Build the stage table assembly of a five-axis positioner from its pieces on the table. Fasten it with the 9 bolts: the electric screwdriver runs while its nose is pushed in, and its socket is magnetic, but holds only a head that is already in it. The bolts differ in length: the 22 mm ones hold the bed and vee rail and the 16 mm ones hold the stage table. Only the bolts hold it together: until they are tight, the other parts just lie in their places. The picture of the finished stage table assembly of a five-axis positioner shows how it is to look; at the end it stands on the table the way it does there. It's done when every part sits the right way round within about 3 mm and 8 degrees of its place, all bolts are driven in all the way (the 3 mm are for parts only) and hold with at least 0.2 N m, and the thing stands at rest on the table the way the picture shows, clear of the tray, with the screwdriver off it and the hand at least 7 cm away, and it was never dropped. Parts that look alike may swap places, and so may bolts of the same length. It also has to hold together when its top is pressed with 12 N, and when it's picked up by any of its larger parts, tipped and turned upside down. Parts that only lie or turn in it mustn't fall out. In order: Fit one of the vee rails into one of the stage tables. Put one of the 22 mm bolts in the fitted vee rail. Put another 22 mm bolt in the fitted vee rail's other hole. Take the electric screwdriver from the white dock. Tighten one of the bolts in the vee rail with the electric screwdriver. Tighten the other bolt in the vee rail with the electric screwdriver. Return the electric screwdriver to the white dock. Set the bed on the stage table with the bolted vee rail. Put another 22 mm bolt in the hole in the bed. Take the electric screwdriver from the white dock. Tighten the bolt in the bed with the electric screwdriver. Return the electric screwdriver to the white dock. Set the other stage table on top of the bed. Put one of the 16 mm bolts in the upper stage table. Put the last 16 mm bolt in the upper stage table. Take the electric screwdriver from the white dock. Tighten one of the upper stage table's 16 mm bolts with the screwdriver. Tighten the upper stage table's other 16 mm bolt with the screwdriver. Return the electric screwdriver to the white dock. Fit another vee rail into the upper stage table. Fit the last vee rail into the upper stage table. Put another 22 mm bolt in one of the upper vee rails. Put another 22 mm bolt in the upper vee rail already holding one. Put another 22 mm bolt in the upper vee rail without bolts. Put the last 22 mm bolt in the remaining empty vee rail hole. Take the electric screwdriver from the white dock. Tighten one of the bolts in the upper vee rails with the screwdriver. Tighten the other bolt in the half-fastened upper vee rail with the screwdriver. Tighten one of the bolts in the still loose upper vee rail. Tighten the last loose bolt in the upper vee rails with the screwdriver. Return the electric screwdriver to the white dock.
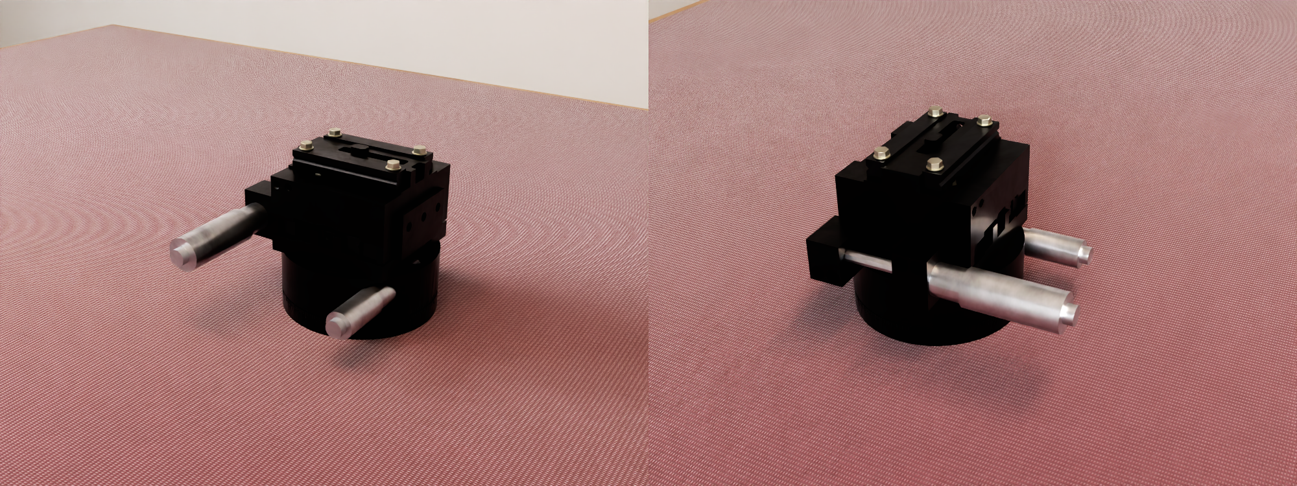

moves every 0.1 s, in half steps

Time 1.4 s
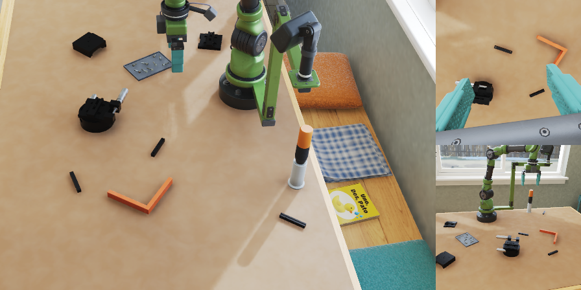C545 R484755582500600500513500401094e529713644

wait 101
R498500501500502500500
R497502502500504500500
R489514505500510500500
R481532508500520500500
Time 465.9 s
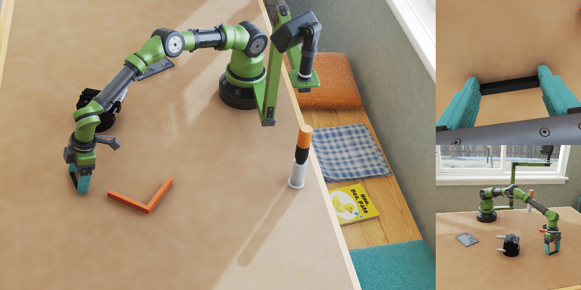C545 R417843552481598492543501410074e477765613

R503488501499500498500
R509478503501502494500
R519470507502506489500
R539468515503510476500
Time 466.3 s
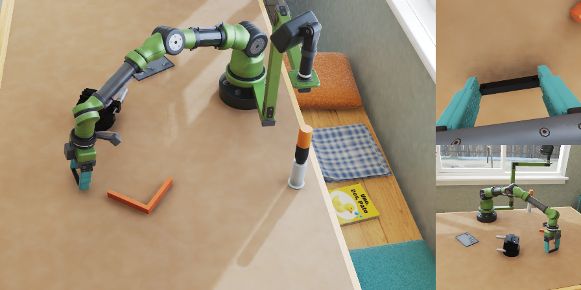C545 R419839552485599492541499409074e478763613

R563468525506516462500
R579474531509520453500
R591482535509524446500e488498518
R595488538509524441500
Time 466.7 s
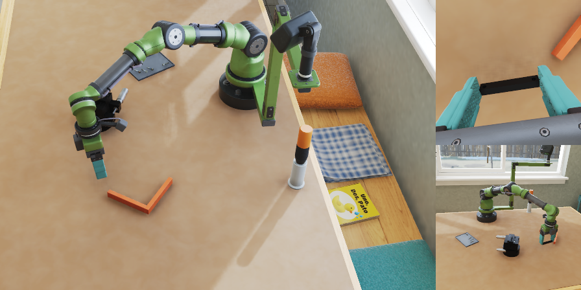C545 R435833559516599497526493404074e477760616

R597490536509524441500
R600494534509524441500
R598498535508524440500
R597502536508524440500
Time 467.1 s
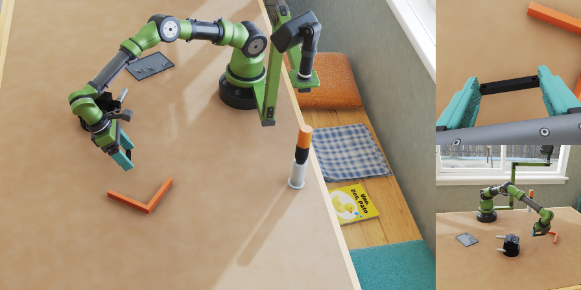C545 R453832565551586497508491401074e474759623

R597506534508524440500
R592512533505522443500
R579518531504518449500
R556522523504514463500
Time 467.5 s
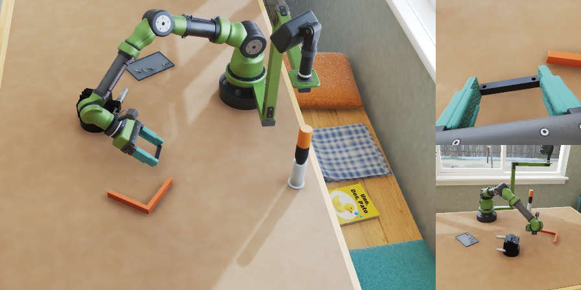C545 R474834573583555487487497401074e469761631

R535526513502508477500
R516526506501504490500
R506522501e492520506
R502516499
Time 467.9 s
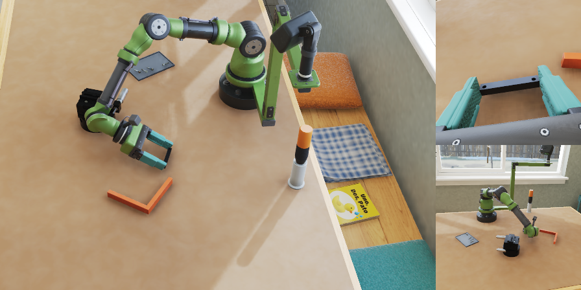C545 R479839575587546484482500402074e467766633

R500510500
R500504500
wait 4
R500500500500500500516
hold
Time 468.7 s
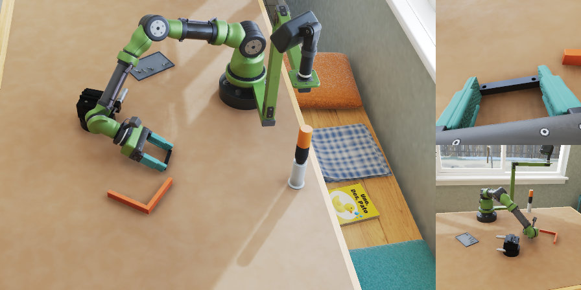C545 R479840575587546484482500402074e467767633

hold
hold
hold
hold
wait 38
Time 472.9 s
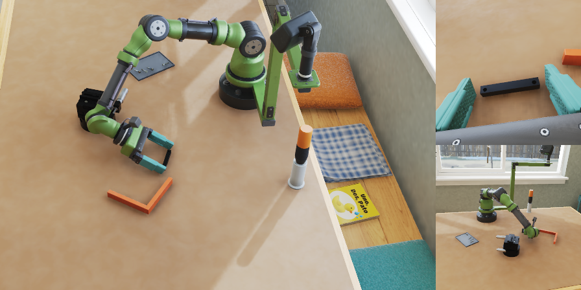C545 R479840575587546484482500402090e467767633

R500496500
R500488500
R502480499502500511500
R504474499505500526500
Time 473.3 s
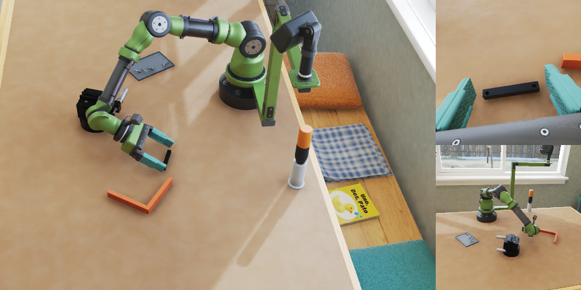C545 R479837575585551485482500402090e468763633

R504476499506500542500
R504484499508500552500
R506496498510500554500
R506506498509500549500
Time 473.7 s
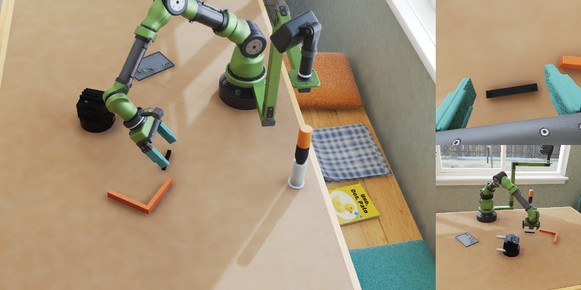C545 R481835574560579489482500402090e479744632

R504512499507502536500
R501516502503500519500
R500514500
R500506500501500502500
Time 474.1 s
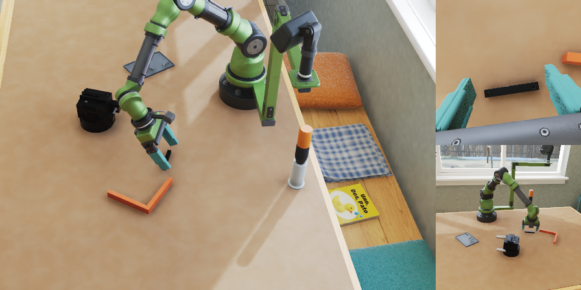C545 R481838574549586491482500402090e485738631

hold
hold
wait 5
R500504500
R502510499
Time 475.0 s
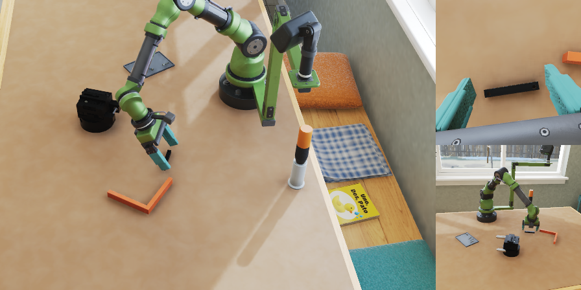C545 R481838575549587491482500402090e485738630

R503514501
R503518501
R500514500
R499508498
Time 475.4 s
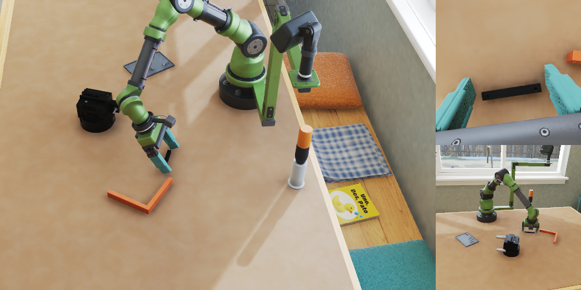C545 R481841575549587491482500402090e484740629

R499504498
R500502500
hold
R500500500500500500460
R500500500500500500460
R500500500500500500460
hold
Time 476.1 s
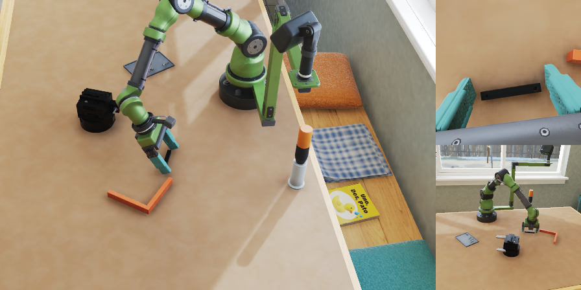C545 R481842574549587491482500402090e483740629

hold
R500500500500500500460
R500500500500500500490
R500500500500500500490
R500500500500500500490
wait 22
R500494500
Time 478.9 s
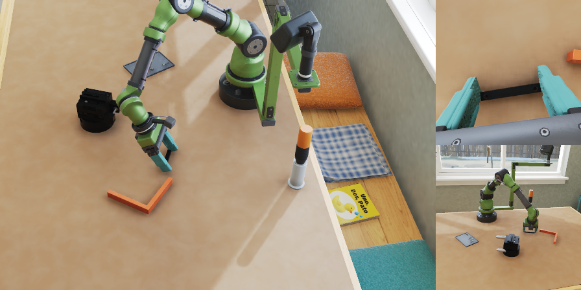C545 R481842574549587491482500402074e483740629

R500488500
R497472502500502500500
R492452506500508500500
R478434510500518500500
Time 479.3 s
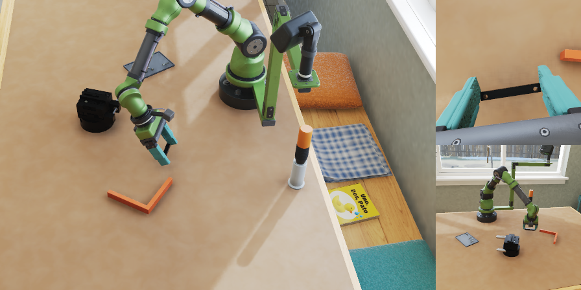C545 R480834575548587489477500403074e486737631

R462426516500530500500
R445430525500542500500
R432438531499552498500
R422448535499558498500
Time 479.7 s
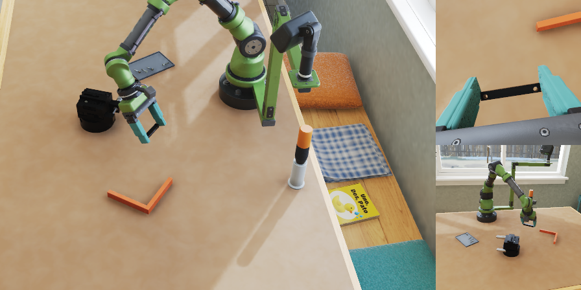C545 R467819581542586473446500416074e491729640

R416456537500562500500
R413462539500564500500
R411468543500566500500
R411474547500568500500
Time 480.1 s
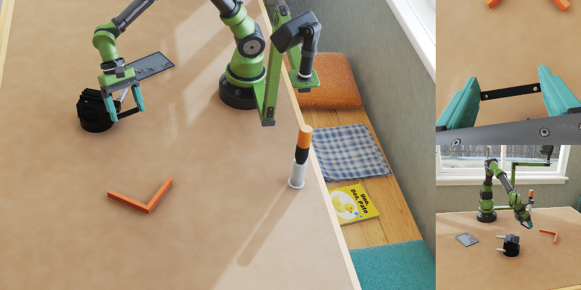C545 R450812589528586458416500445074e494726646

R412480552500568500500
R413486553501568502500
R413492553501566502500
R418500550500560500500
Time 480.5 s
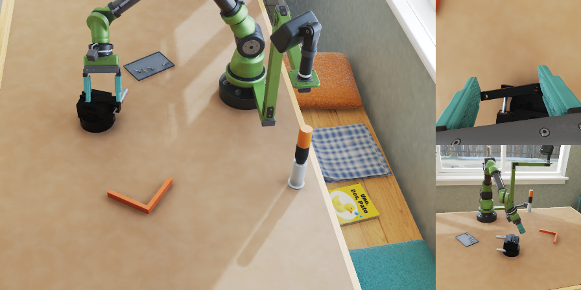C545 R429809602501587450400501499074e496724649

R429510545500552500500
R450520533500538500500
R472524519501522502500
R487522509501510502500
